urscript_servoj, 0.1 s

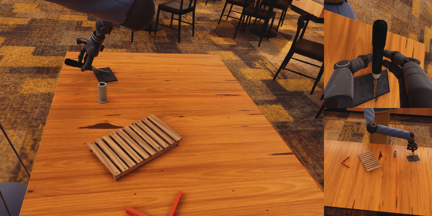R joints 70 9 -101 87 -57 4 86, 586 251 70, -31 39 -87, 25 91 32, 23, tips 0 -24 176, 15 21 178, -15 21 178. Torso joints 856. Base. Camera 274 -962 708, 46 67 -58, 86 -50 10
servoj([1.2211, 0.1544, -1.7561, 1.5183, -0.9976, 0.0728, 1.5082])
rq_move(217)
set_thumb([0.000, -0.024, 0.176])
set_index([0.015, 0.021, 0.178])
set_middle([-0.015, 0.021, 0.178])
set_torso([0.856])
set_base([0.000, 0.000, 0.0000])

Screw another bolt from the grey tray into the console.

servoj([1.2221, 0.1538, -1.7555, 1.5117, -0.9987, 0.0772, 1.5034])
rq_move(242)
set_thumb([0.000, -0.003, 0.167])
set_index([0.015, 0.006, 0.172])
set_middle([-0.015, 0.003, 0.171])
set_base([0.000, 0.000, 0.0001])
